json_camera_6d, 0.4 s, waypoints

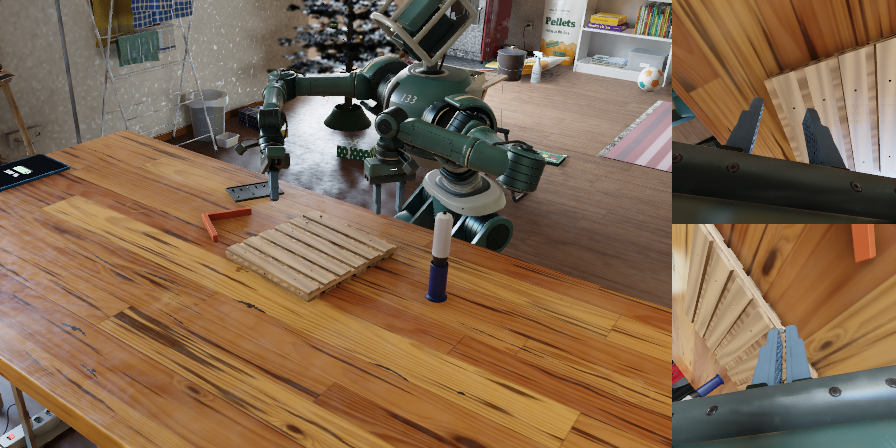R -162 -74 1807, 7 98 -17, -25 18 95, 6. L 123 -40 1622, 0 89 46, -97 12 -23, 42. Base. Camera 1592, 2 -89 -45
{"right": {"position": [-0.162, -0.074, 1.807], "rotation": [-0.965, 0.020, -0.262, -0.254, 0.182, 0.950], "gripper": 0.006}, "left": {"position": [0.123, -0.040, 1.622], "rotation": [0.261, 0.442, -0.858, -0.965, 0.115, -0.234], "gripper": 0.042}, "base": [0.000, 0.000, 0.000]}

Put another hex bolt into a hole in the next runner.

{"right": {"position": [-0.127, -0.051, 1.755], "rotation": [-0.676, -0.075, -0.733, -0.737, 0.068, 0.673], "gripper": 0.000}, "left": {"position": [0.123, -0.040, 1.622], "rotation": [0.263, 0.441, -0.858, -0.965, 0.114, -0.237], "gripper": 0.042}, "base": [0.000, 0.000, 0.000]}
